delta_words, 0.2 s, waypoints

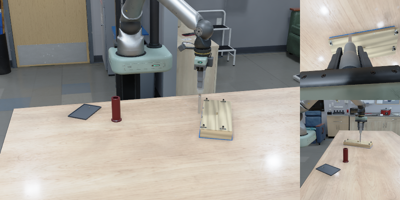R 212 570 1515, 0 100 0, 26 0 97, 35. Base. Camera 771, 0 39 92, 100 0 0

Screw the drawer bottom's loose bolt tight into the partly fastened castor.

R right 5 down 2 near 2 close 10
